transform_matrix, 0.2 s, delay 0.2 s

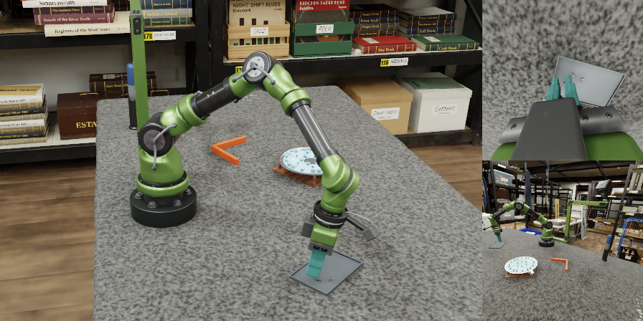R 283 -363 796, -15 8 -99, 45 89 0, 12. Camera -90 -1337 1534, 19 88 -43, 98 -21 1
matrix: -0.880 0.450 -0.151 0.283 0.443 0.893 0.078 -0.363 0.170 0.002 -0.985 0.796; gripper: 0.012

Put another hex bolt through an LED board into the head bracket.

matrix: -0.906 0.394 -0.156 0.284 0.388 0.919 0.069 -0.361 0.170 0.002 -0.985 0.790
